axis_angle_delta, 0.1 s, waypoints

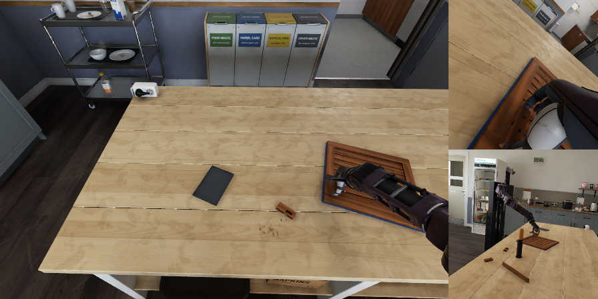R 635 -231 806, -1 0 -100, 100 -7 -1, 33, tips 13 8 104, 13 70 105, 5 38 52, -9 36 47, -18 35 43. Base. Head 16 47. Camera 128 20 1434, 65 19 -73, 28 -96 0

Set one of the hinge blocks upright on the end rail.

position: 0.1 0.3 -0.8; rotation: -0.67 -0.58 0.47 1.2; gripper: 1.8; thumb: 0.1 1.6 -0.2; index: 0.1 -1.6 -0.2; middle: 0.0 0.0 0.0; ring: 0.0 0.0 0.0; little: 0.1 -0.1 0.0
base: 0.0 0.0 0.0
